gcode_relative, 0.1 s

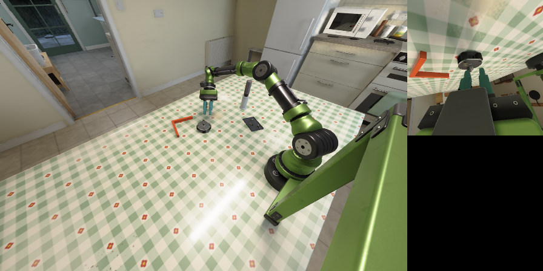R 473 3 81, -44 52 -73, -82 -56 9, 21. Camera 38 445 547, 50 -47 -73, -69 -73 0

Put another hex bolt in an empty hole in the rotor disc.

G91 G1 X-6.8 Y-8.2 Z2.5 A-4.0 B0.3 C-1.2 S26.5
